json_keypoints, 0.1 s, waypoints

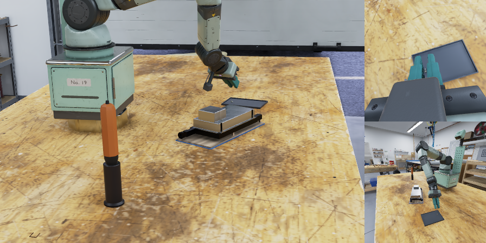R 421 297 78, 30 71 -64, 92 -38 1, 12. Camera 637 -1728 570, -19 94 -30, 98 19 -2
{"arm": {"points": [384.9, 212.6, 154.5, 406.6, 303.4, 77.5, 435.9, 291.2, 77.9]}}

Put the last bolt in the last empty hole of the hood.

{"arm": {"points": [379.1, 215.5, 149.5, 399.9, 306.6, 72.6, 429.3, 294.6, 72.9]}}
